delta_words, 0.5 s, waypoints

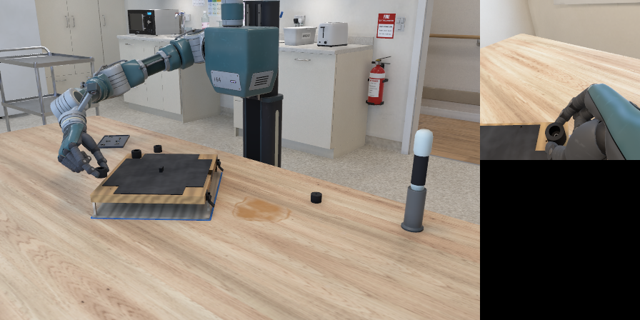R -337 369 1013, 66 72 -24, -29 -5 -96, 12, tips 15 28 124, 15 66 125, 7 45 63, -10 43 56, -22 42 51. Base. Camera 472, 0 32 95, 100 1 0

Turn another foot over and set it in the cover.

R right 22 down 12 near 14 tipaway 2 ccw 4 tipright 2 close 12t500509498i501491498m500500500r500500500l500500500 B500500500
